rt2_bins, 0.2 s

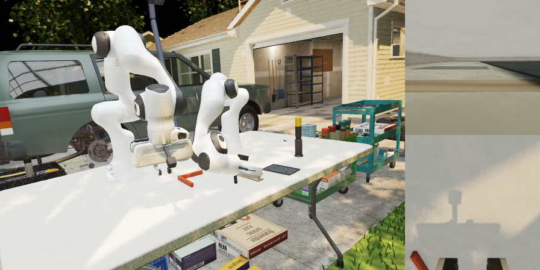R 570 -432 160, -13 4 -99, -26 -97 0, 24. L 534 28 44, 0 94 -34, -100 0 1, 30. Camera 1389 -882 447, -78 60 -19, 62 78 -8

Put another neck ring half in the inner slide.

0 128 128 128 128 128 128 178 128 127 128 128 128 128 177
